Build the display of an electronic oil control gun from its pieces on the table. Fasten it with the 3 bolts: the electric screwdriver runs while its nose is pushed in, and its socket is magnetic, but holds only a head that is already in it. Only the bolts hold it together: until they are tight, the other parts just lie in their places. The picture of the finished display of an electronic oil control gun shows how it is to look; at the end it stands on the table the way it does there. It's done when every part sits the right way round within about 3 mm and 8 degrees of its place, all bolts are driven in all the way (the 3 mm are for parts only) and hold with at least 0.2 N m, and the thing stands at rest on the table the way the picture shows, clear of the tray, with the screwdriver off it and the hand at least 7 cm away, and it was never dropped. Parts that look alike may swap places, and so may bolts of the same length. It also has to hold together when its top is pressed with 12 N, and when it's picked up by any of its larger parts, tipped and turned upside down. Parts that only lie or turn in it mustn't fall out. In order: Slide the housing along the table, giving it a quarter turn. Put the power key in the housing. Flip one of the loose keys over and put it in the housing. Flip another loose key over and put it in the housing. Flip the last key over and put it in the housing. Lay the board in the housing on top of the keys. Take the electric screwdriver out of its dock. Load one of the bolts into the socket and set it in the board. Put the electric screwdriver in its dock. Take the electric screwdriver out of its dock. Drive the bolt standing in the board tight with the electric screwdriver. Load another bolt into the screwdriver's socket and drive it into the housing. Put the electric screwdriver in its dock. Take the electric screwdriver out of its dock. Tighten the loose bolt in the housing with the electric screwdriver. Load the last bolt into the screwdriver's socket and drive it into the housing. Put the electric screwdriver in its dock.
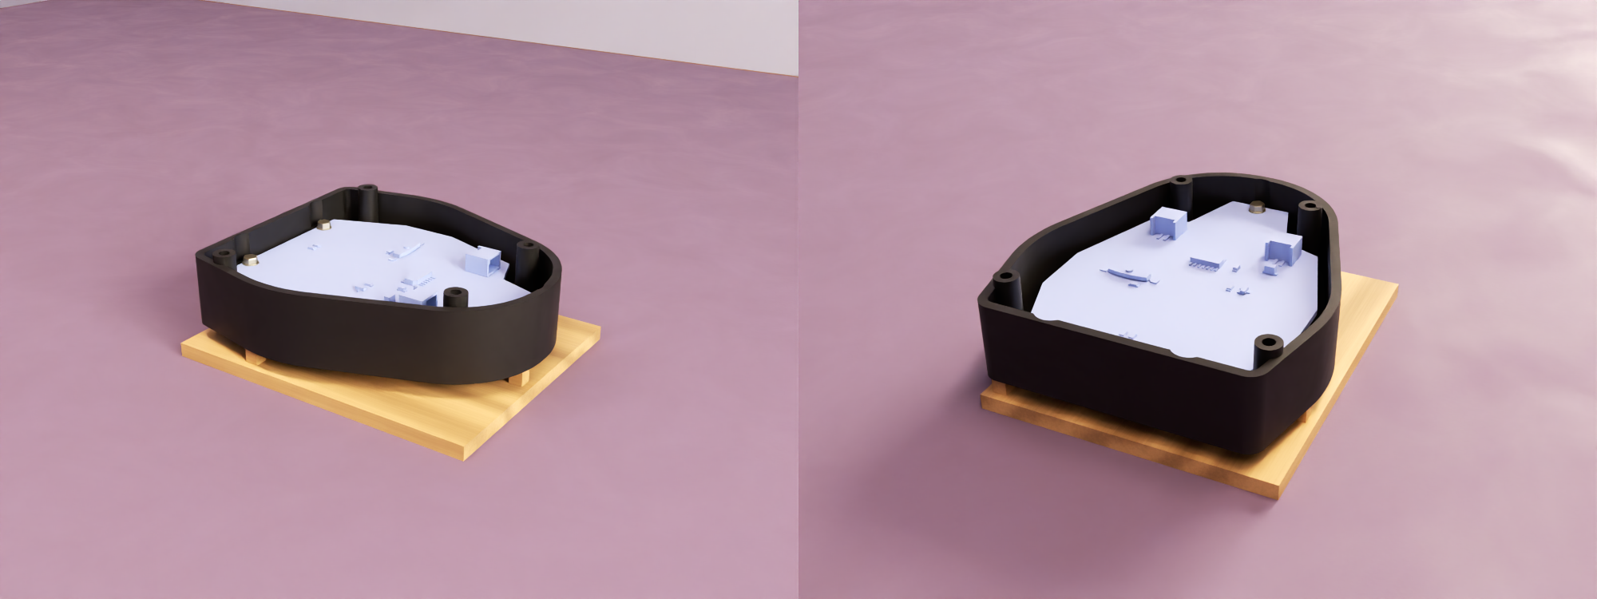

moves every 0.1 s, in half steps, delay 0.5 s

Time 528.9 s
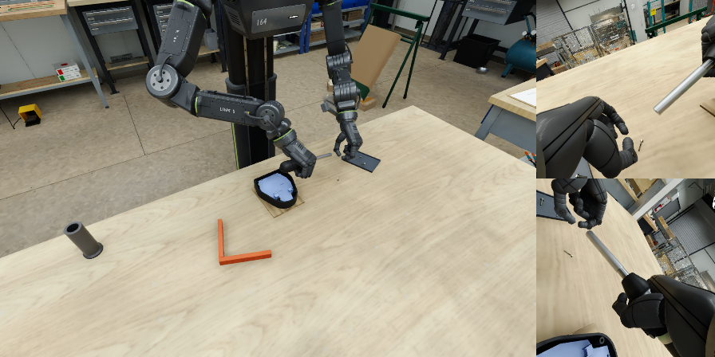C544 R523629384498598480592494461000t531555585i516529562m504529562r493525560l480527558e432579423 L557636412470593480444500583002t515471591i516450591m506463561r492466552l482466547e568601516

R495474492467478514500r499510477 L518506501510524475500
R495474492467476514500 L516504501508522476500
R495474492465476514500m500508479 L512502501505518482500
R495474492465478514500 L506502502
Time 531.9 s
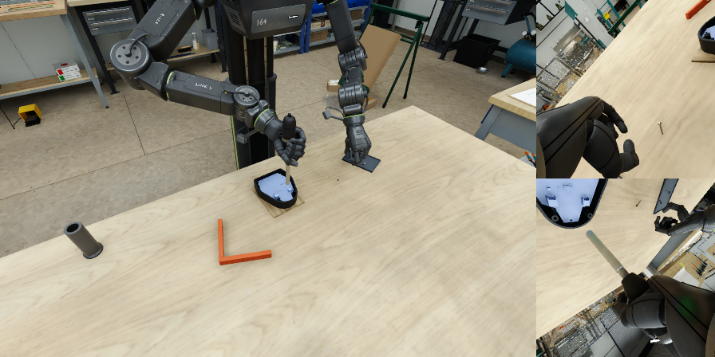C544 R515601367523515404588538527000t531555585i516529562m505529562r492525560l480527558e416563419 L565639412500600500475500597004t515473590i515449591m506464563r492466555l482467550e579595508

hold
hold
Ri500508481
Rm500508479
Rl501506480
hold
hold
hold
Rr499511478
hold
hold
Rt498508495
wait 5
Rr500511478
Rm499508479
hold
Ri500508482
Rm500508479 Lt500502500i499498500
L498500500500490500500
Rr499511477 L492500497500480500500
L486504495500470500500i500499500
L482508493500462500500
L480514493500458498500
Rt497508495 L480518493500458498500
Rr498511477 L482524493500458498500
L482530493500458500500e452504471
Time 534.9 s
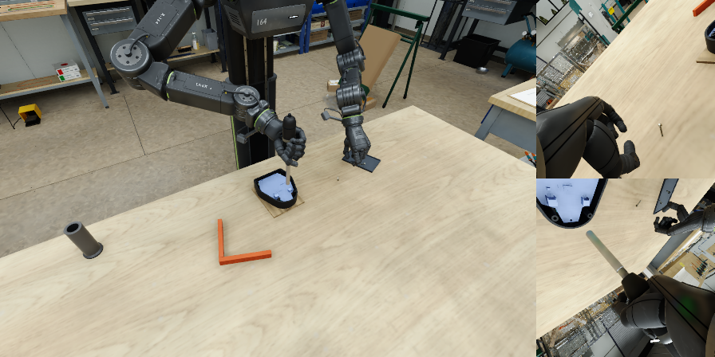C544 R516601367523515404588538527000t531555585i516529562m504529562r493525560l481527558e416563419 L564639411500600500465500594007t514475590i515447592m506464563r492466555l482467550e576597507

L482532495500460500500
L484530495500464500500
L488520497498476498500
L494510500
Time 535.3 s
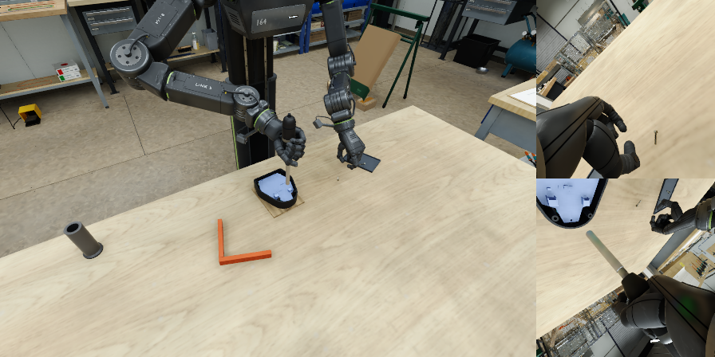C544 R515601367523515404588538527000t531555585i516529562m504529562r493525560l481527558e416563419 L561642410500600500442500582007t514475590i515446592m506464563r492466555l482467550e566599503

hold
L500500502500500500500
L502498502
Rr499511478
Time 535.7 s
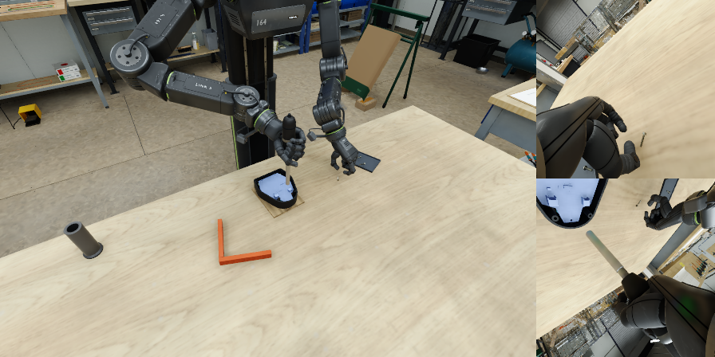C544 R515601367523515404588538527000t531555585i516529562m504529562r492525560l481527558e416563419 L558648408500600500426500567007t514475590i515446592m506464563r492466555l482467550e558599499

Rm501508479
hold
hold
R500498504500500502500
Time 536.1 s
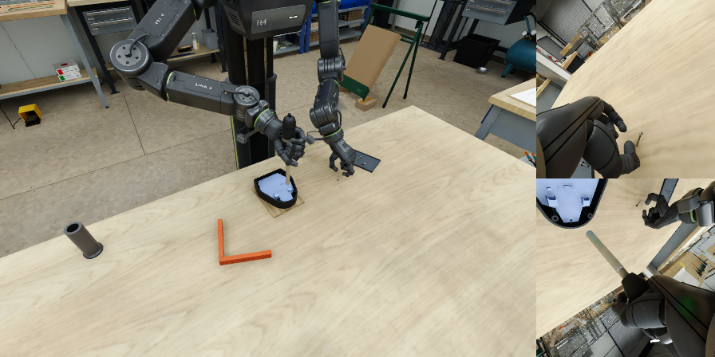C544 R516601367523515404588538527000t531555585i516529562m504529562r492525560l481527558e416563419 L558648408501600500425500566007t514475590i515446592m506464563r492466555l482467550e558599498

Rm500508479
hold
hold
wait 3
Rr500511478
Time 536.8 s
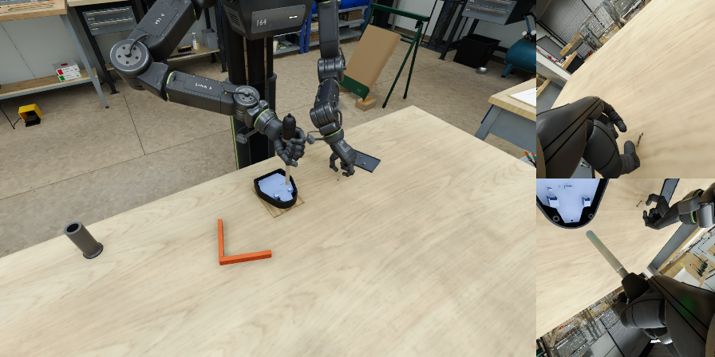C544 R515601367523515404588539527000t531555585i516529562m504529562r493525560l481527558e416563419 L558648408501600500425500566007t514475590i515446592m506464563r492466555l482467550e558599498

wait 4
Rr499511477
Rm499508479
hold
L500500502
L498508500
Rm500508479r498511477 L494516498
L494520498
L494520498
L498516500
L498514500
L500512502
L500510502e508494493
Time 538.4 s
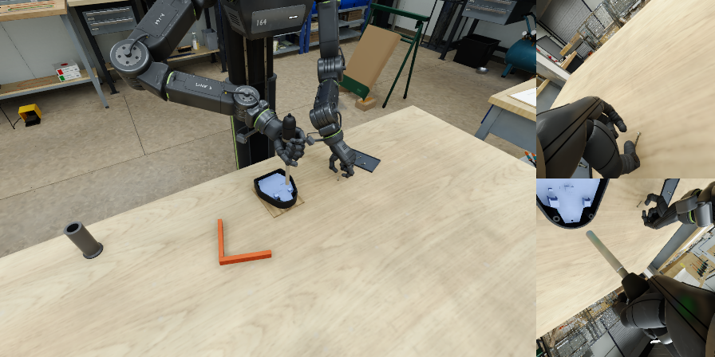C544 R515601367523515404588539527000t531555585i516529562m504529562r492525560l481527558e416563419 L557650407501600500425500566007t514475590i515446592m506464563r492466555l482467550e557599497

L500506502
hold
Rr499511478
hold
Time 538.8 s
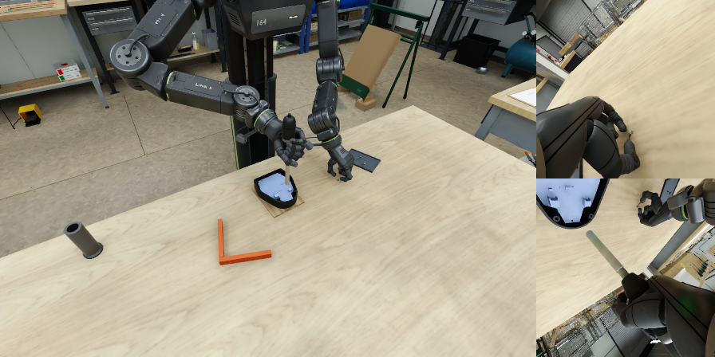C544 R515601367523515404588539527000t531555585i516529562m504529562r492525560l481527558e416563419 L557654407501600500425500566007t514475590i515446592m506464563r492466555l482467550e556598496

hold
Rm501508479
R502496502 Li500500501
Lt500495500i500504501
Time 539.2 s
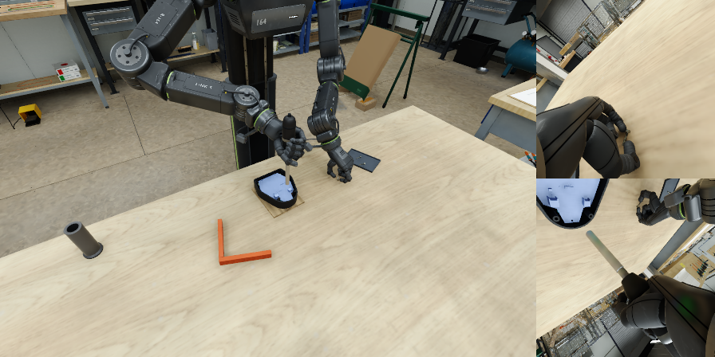C544 R515601367523515404588539527000t531555585i516529562m505529562r492525560l481527558e416563419 L557654407501600500425501566007t514475590i515447591m506464563r492466555l482467550e557598496

hold
Rm500508479 Lt500496500
Lt500498500i500504500
Li500504500
Rr500511478 Lt500498500i500504500
Lt500497500i500504501
Li500504501
Lt500496500i500504500
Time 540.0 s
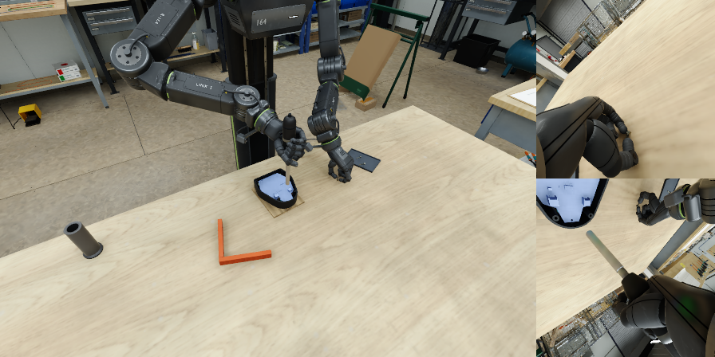C544 R516601367523515404588539527000t531555585i516529562m505529562r492525560l481527558e416563419 L557654406501600500425501566001t514470590i515450591m506464563r492466555l482467550e557598496

Lt500496500
Rr499511477 Lt500500499i500501499
L500500504t501498498i501503498m500500498r500500498l501499499
L502496504i501504498m500500497l501500498
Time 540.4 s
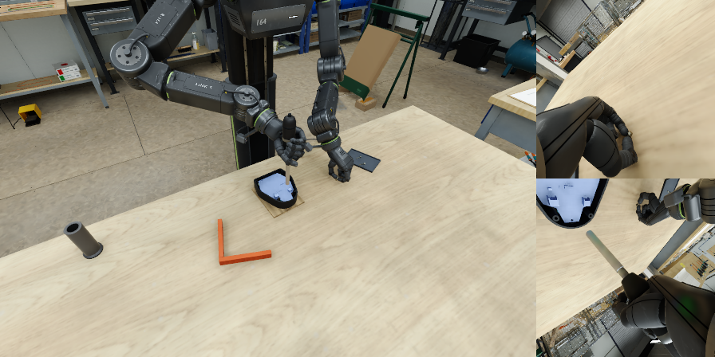C544 R515601367523515404588539527000t531555585i516529562m505529562r493525560l481527558e416563419 L557654407501600500425501566000t514468590i516454591m506464563r492466555l482467550e557598496

L502494504r500500497l501500498
Rm499508479 L502486504t500497499m500500497l500500498
Rr498511478 L500478504m500500497r500500498l500500498
R500498504 L500472504r500500498l500500498
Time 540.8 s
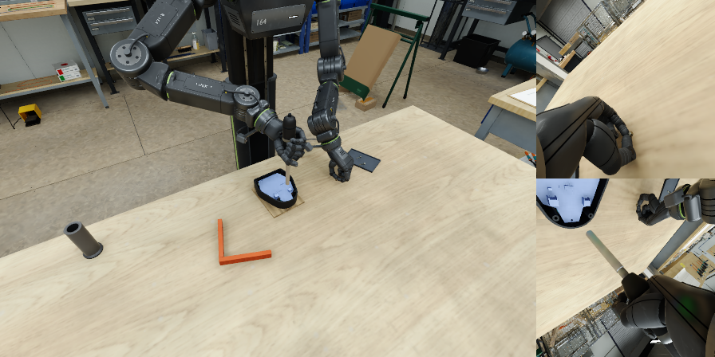C544 R515601367523515404588539527000t531555585i516529562m505529562r493525560l481527558e416563419 L557654407501600500425501566000t514467590i516455591m506464563r492466555l482467550e557598496

L500468502m500500497r500500498
Rm500508479 L502476502r500500498l500499498
L502486502r500499498
Lm500499499
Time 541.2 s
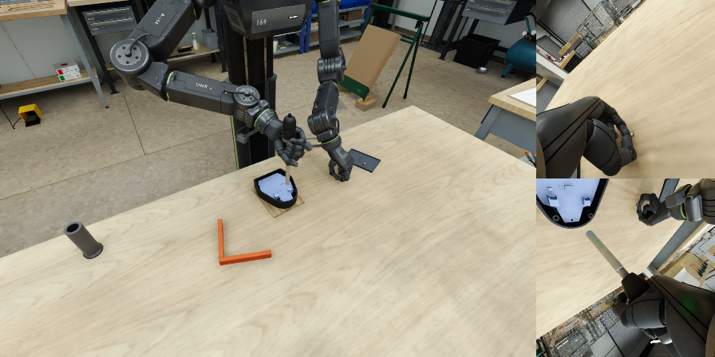C544 R516601367523515404588539527000t531555585i516529562m504529562r493525560l481527558e416563419 L557653407501600500425500566000t515467590i516456591m506464559r492466552l482467547e557598496

Lm500499499l500499499
Lr500499499
hold
hold
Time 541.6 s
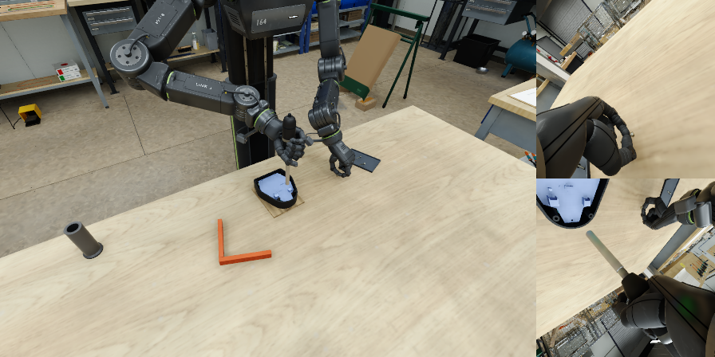C544 R515601367523515404588539527000t531555585i516529562m504529562r492525560l481527558e416563419 L557648407501600500425500566000t515466590i516456591m506464556r492466550l482466545e558598497

hold
Rr499511478
hold
Rm501508479
hold
hold
hold
Rm500508479
hold
hold
hold
Rr500511478
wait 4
Rr499511477
hold
hold
Lt501497498
Rm499508479
Rr498511478
hold
Lt500497499
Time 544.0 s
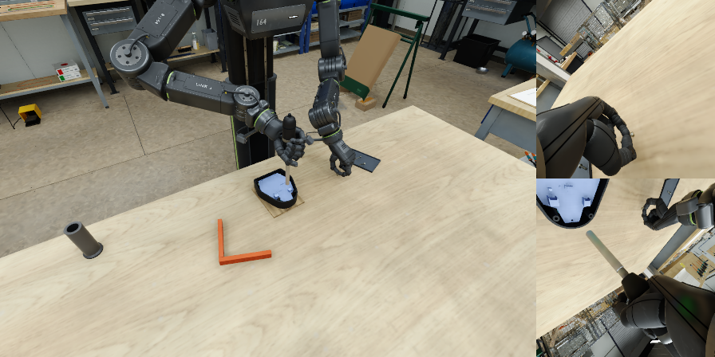C544 R515601367523515404588539527000t531555585i516529562m505529562r493525560l481527558e416563419 L557648407501600500425500566000t515466590i516456591m506463555r492464548l482465544e558598497

Rm500508479
hold
Li500504498
hold
hold
